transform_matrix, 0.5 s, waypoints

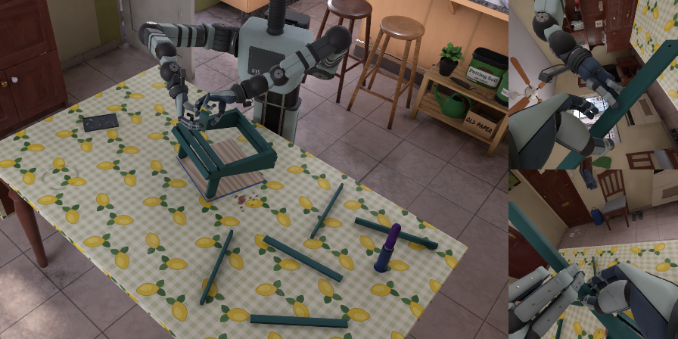R 579 -64 412, -1 95 -32, 83 -17 -54, 5, tips 13 31 105, 20 49 105, 5 48 106, -8 36 47. L 595 -41 449, 81 -16 -57, -6 94 -34, 46, tips 13 -10 105, 20 -69 106, 5 -69 105, -8 -34 55. Base. Camera 1766 503 1449, -69 -22 -69, -36 93 7
right matrix: 0.565 0.825 -0.012 0.579 0.274 -0.173 0.946 -0.064 0.778 -0.538 -0.324 0.412; gripper: 0.005; thumb: 0.013 0.031 0.105; index: 0.020 0.049 0.105; middle: 0.005 0.048 0.106; ring: -0.008 0.036 0.047
left matrix: -0.586 -0.058 0.808 0.595 -0.308 0.939 -0.156 -0.041 -0.749 -0.340 -0.568 0.449; gripper: 0.046; thumb: 0.013 -0.010 0.105; index: 0.020 -0.069 0.106; middle: 0.005 -0.069 0.105; ring: -0.008 -0.034 0.055
base: 0.000 0.000 0.000

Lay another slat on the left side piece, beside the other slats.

right matrix: 0.559 0.829 -0.019 0.578 0.277 -0.165 0.946 -0.064 0.781 -0.535 -0.322 0.412; gripper: 0.000; thumb: 0.014 0.051 0.097; index: 0.018 0.039 0.101; middle: 0.004 0.038 0.101; ring: -0.008 0.035 0.048
left matrix: -0.585 -0.058 0.809 0.600 -0.309 0.938 -0.156 -0.042 -0.750 -0.341 -0.566 0.446; gripper: 0.036; thumb: 0.013 -0.016 0.104; index: 0.020 -0.064 0.105; middle: 0.005 -0.064 0.105
